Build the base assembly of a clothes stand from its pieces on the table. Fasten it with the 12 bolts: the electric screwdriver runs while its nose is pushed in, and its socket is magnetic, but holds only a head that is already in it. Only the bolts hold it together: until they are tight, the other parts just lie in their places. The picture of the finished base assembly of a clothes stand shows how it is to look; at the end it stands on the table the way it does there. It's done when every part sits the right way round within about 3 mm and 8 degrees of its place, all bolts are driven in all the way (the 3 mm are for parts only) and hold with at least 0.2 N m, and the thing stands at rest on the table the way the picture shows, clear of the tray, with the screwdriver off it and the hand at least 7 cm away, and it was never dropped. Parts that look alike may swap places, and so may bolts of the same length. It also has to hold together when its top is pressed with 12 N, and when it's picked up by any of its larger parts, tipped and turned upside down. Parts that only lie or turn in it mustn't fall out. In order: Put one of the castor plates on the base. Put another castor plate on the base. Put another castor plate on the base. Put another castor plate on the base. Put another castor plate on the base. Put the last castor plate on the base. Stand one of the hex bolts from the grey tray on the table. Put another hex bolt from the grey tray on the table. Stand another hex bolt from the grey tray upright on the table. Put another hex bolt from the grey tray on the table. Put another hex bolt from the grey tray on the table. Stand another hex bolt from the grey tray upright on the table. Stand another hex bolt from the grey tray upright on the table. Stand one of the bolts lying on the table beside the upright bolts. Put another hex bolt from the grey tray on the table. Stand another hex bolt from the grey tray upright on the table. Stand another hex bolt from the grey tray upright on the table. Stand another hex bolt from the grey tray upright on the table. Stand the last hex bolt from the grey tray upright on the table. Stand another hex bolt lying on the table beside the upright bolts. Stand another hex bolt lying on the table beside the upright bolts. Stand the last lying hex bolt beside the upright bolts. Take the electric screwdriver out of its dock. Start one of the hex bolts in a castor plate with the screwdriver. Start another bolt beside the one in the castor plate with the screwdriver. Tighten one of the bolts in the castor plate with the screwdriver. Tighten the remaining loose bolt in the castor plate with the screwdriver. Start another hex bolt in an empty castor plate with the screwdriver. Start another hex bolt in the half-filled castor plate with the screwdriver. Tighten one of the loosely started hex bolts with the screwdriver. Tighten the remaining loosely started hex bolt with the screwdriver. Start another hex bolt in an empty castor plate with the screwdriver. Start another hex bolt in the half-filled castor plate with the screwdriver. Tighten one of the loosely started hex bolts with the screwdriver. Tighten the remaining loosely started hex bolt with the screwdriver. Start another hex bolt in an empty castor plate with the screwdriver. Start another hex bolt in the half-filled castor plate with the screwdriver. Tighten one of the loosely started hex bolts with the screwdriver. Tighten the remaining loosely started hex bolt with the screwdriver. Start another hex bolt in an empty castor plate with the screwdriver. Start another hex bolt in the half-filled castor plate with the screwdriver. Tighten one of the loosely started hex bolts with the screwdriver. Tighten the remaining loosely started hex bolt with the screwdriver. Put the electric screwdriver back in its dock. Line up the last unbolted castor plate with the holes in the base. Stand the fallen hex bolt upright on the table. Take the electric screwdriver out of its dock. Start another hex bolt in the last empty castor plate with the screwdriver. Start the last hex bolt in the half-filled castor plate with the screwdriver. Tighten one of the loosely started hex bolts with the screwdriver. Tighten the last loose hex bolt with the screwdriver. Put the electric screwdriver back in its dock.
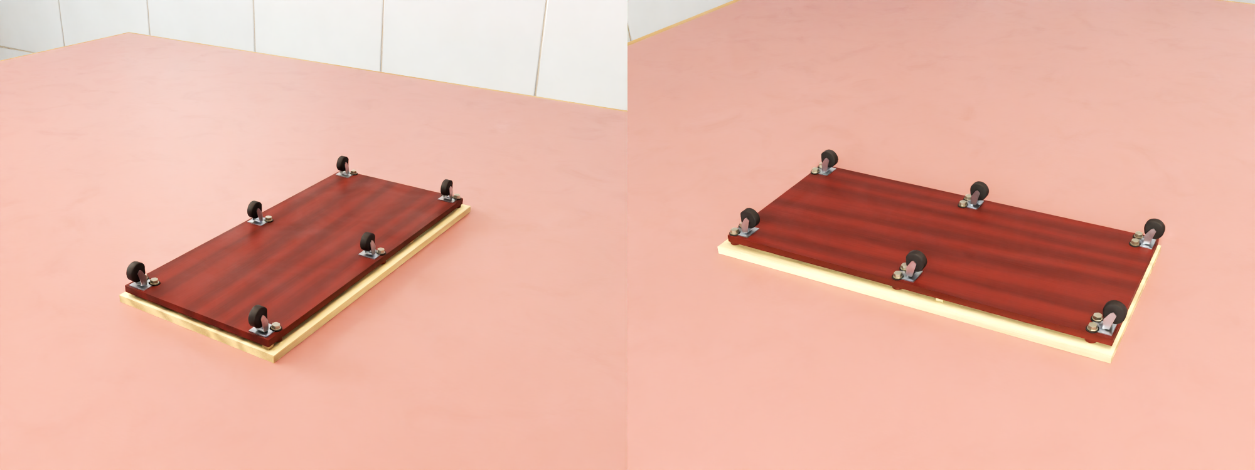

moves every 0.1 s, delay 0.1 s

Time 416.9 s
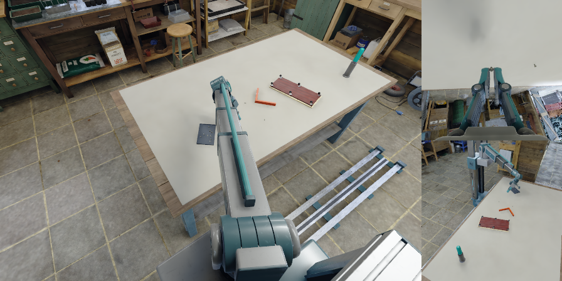C552 R540705448543589484559485580006e517651432

R562502531515515522500
R562504530514514521500
R560508528512513520500
R555513525511512518500
R545520521509510514500
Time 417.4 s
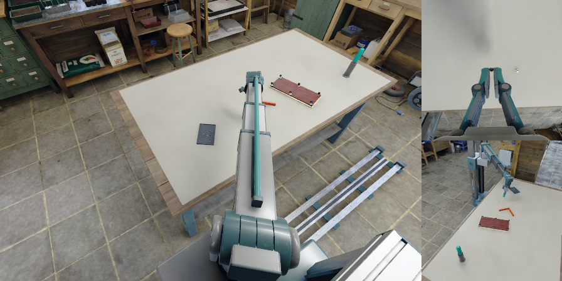C552 R564707459512599496577493563006e553647437

R535525517508508511500
R522526511505506508500
R512524506
R505517502
hold
